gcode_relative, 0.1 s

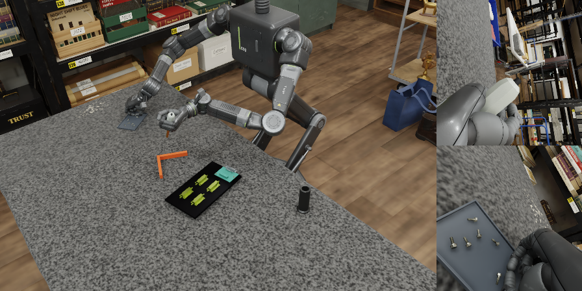R 510 -380 -1, -10 -20 -98, 70 -71 7, 0, tips 17 39 105, 19 54 107, 6 44 74, -10 40 66, -22 39 60. L 620 53 259, 82 -50 28, -57 -72 39, 0, tips 35 -65 102, 20 -40 65, 6 -38 66, -9 -35 61, -22 -33 59. Base. Camera 1222 1295 1155, -46 -64 -61, -78 62 -5

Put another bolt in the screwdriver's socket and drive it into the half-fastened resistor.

T1 G91 G1 X-0.1 Y-0.3 Z1.0
